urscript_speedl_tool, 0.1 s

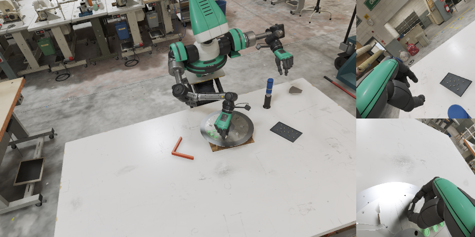R 137 998 961, 1 100 1, -56 1 -83, 10, tips 15 29 124, 16 63 125, 7 45 63, -10 43 56, -21 42 51. L 503 796 1218, 11 91 -41, -24 42 88, 18, tips 15 -24 125, 15 -70 126, 6 -43 74, -10 -40 66, -21 -39 59. Base. Camera 1064, -8 66 75, 99 13 0

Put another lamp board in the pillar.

speedl(in_tool([0.006, 0.000, -0.022, 0.00, 0.00, 0.00]), a=5) # right
rq_move(213) # right
set_thumb([0.000, 0.000, 0.000]) # right
set_index([-0.010, 0.000, 0.000]) # right
set_middle([0.000, 0.000, 0.040]) # right
set_ring([0.000, 0.000, 0.030]) # right
set_little([0.000, -0.010, 0.030]) # right
speedl(in_tool([0.000, 0.000, 0.000, 0.00, 0.00, 0.00]), a=5) # left
rq_move(206) # left
set_thumb([0.000, 0.000, 0.000]) # left
set_index([0.000, 0.000, 0.000]) # left
set_middle([0.000, 0.000, 0.000]) # left
set_ring([0.000, 0.000, 0.000]) # left
set_little([0.000, 0.000, 0.000]) # left
set_base([0.000, 0.000, 0.00])
